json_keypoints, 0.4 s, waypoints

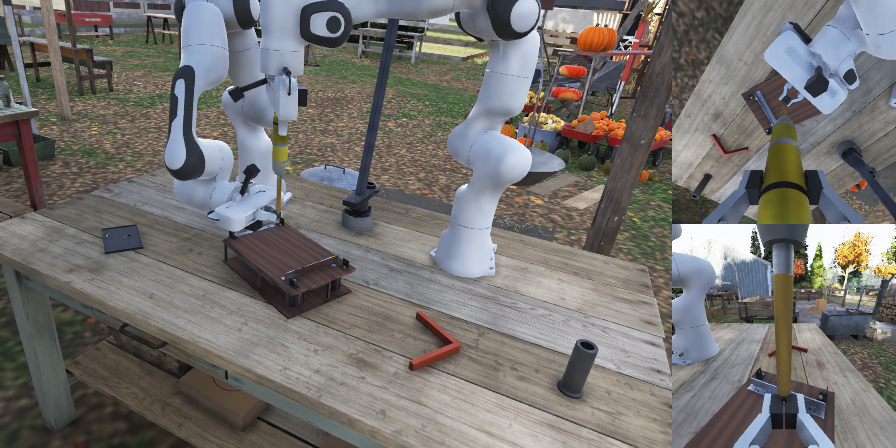R 438 -31 190, 0 100 -1, 100 0 0, 1. L 437 -21 402, 0 1 -100, -75 -66 -1, 34. Camera 1263 511 648, -82 -38 -43, -45 89 8
{"right": {"points": [438.2, -151.3, 190.3, 427.4, -31.3, 189.6, 448.8, -31.3, 189.7]}, "left": {"points": [437.1, -22.6, 521.9, 416.8, -39.1, 401.7, 457.1, -3.5, 402.0]}}

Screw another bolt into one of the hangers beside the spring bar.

{"right": {"points": [438.2, -151.3, 189.3, 428.2, -31.3, 188.2, 448.2, -31.3, 188.4]}, "left": {"points": [436.9, -22.6, 519.0, 429.3, -27.4, 398.9, 444.3, -14.2, 399.1]}}
